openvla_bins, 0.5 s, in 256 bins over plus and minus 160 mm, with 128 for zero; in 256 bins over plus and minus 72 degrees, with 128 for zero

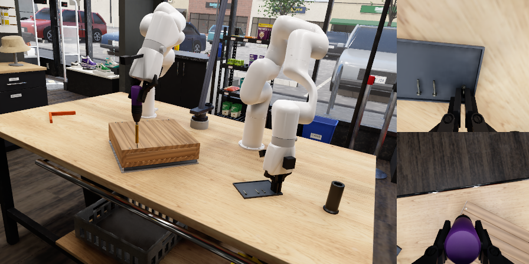R -203 -130 981, -32 95 0, -78 -26 57, 36. L 270 183 1005, -6 96 28, 92 -6 39, 6. Camera 522, 9 -94 -34

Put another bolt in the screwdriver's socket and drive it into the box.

130 129 129 128 128 128 3 127 129 129 132 128 130 23
